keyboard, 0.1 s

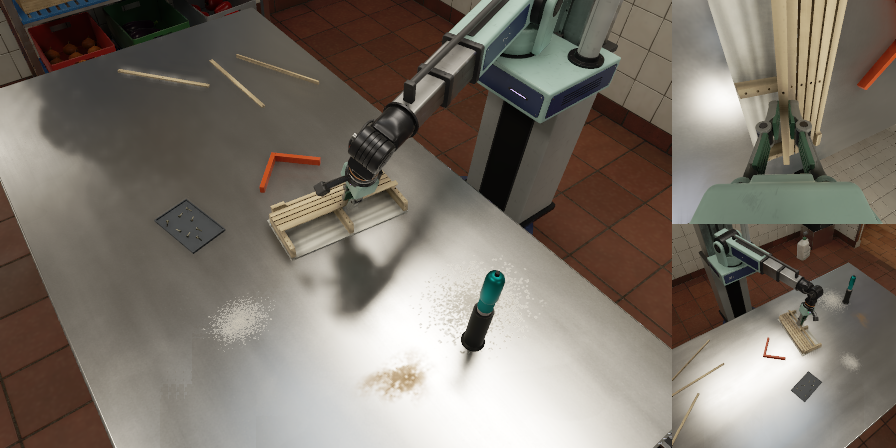R 32 920 888, -16 94 32, -45 -35 82, 11. Base. Camera 987, 0 75 66, 100 0 0

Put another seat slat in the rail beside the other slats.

> f3 x4
